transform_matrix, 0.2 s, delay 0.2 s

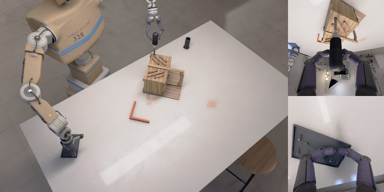R 384 -568 774, 6 -5 -100, 78 -62 8, 7, tips 0 -12 130, 0 12 130. L 473 218 1084, 41 -44 -80, 72 69 -2, 28, tips 0 22 145, 0 -23 146. Base. Camera 996 -780 2135, -28 47 -84, 85 52 0
right matrix: 0.617 0.785 0.058 0.384 0.787 -0.615 -0.050 -0.568 -0.003 0.076 -0.997 0.774; gripper: 0.007; thumb: 0.000 -0.012 0.130; index: 0.000 0.012 0.130
left matrix: -0.559 0.723 0.406 0.473 0.571 0.691 -0.444 0.218 -0.601 -0.016 -0.799 1.084; gripper: 0.028; thumb: 0.000 0.022 0.145; index: 0.000 -0.023 0.146
base: 0.000 0.000 0.000

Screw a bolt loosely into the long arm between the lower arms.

right index: 0.000 0.011 0.130
left matrix: -0.560 0.723 0.406 0.472 0.570 0.691 -0.444 0.219 -0.601 -0.017 -0.799 1.086; gripper: 0.013; thumb: 0.000 -0.006 0.133; index: 0.000 0.017 0.125
